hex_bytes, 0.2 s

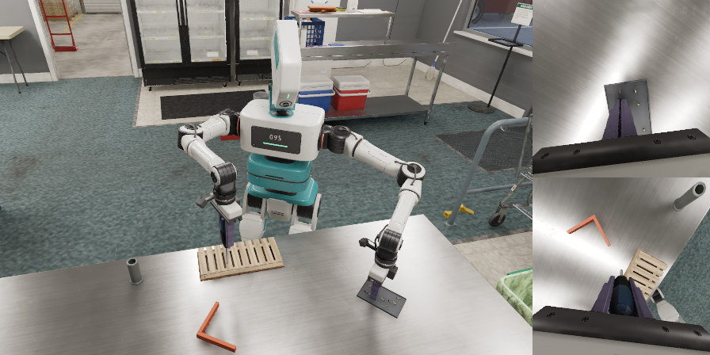R -108 819 863, 0 100 -1, -55 0 83, 30. L 409 1020 811, 0 100 0, 60 0 80, 2. Base. Camera 1035, 2 55 83, 100 -3 0

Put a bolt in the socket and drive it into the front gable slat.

800800800800800800FFF80080B800800800800FF9800800800
